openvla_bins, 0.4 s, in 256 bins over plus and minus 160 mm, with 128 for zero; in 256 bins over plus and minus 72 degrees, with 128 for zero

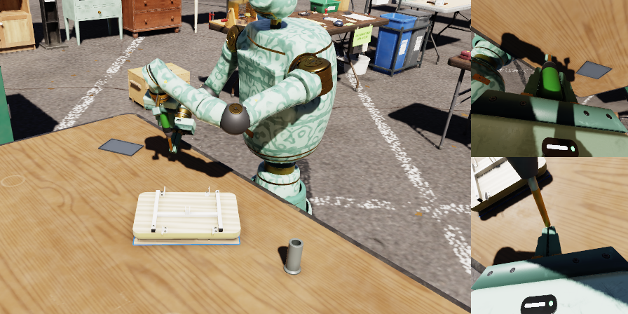R -226 -28 1678, -19 92 -34, -97 -14 18, 2. L -233 -115 1560, 3 65 76, -96 -18 19, 33. Base. Camera 849, 6 -88 -47

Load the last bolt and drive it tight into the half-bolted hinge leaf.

128 128 128 128 128 128 0 128 128 128 127 121 119 54 128 128 128
